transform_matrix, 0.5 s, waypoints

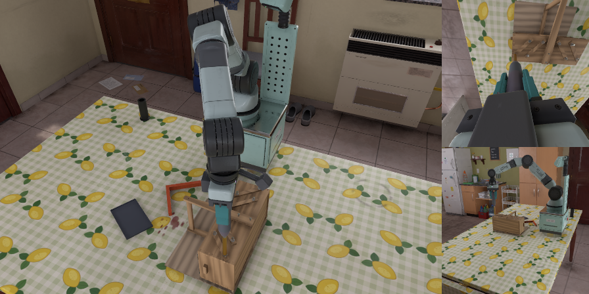R 534 156 1094, 0 0 -100, -97 -26 0, 32. Camera 1009 379 1735, -69 -33 -64, -42 91 -2
matrix: 0.260 -0.966 0.001 0.534 -0.966 -0.260 0.000 0.156 0.000 -0.001 -1.000 1.094; gripper: 0.032

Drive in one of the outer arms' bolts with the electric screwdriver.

matrix: 0.268 -0.963 -0.003 0.533 -0.963 -0.268 0.004 0.156 -0.005 0.002 -1.000 1.089; gripper: 0.018
